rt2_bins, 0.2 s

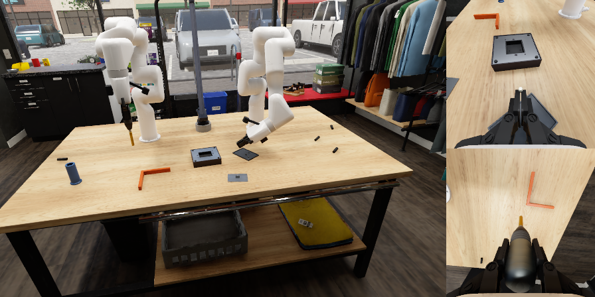R 438 -351 293, 1 -1 -100, 99 15 0, 36. L 396 157 71, -9 -84 -54, -99 10 0, 2. Camera 1522 -112 629, -88 14 -45, 17 98 -4

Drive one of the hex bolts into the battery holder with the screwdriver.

0 124 166 125 127 129 142 254 128 117 126 118 128 130 255
